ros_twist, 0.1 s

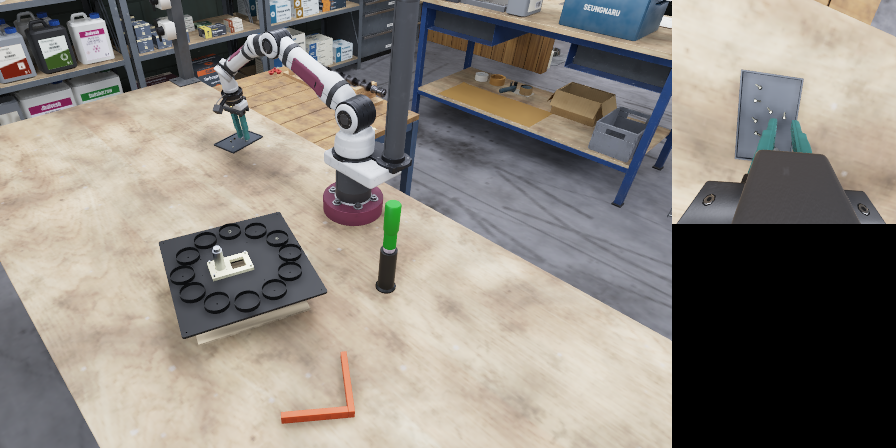R 13 -533 33, -16 -4 -99, -25 97 0, 20. Camera 798 796 810, -54 -58 -61, -74 67 1

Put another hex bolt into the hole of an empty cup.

twist: {linear: {x: -0.003, y: -0.004, z: -0.023}, angular: {x: 0.00, y: 0.00, z: -0.09}}
gripper: {position: 0.014}
